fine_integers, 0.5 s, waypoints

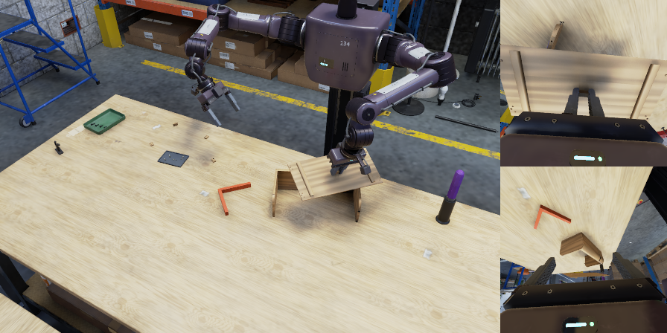R 490 -287 261, 5 64 -76, -100 8 0, 110. L 537 178 203, -16 -32 -93, 76 -65 9, 17. Base. Camera 1622 500 1189, -64 -40 -65, -49 87 -4
48961,-28650,26147,-17265,18821,6350,11000,53716,17785,20329,26299,11890,-4159,1716,0,0,0

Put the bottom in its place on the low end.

48887,-28692,26201,-17266,18815,6335,11000,50898,9688,15729,30286,6945,-526,0,-1,-2,-1
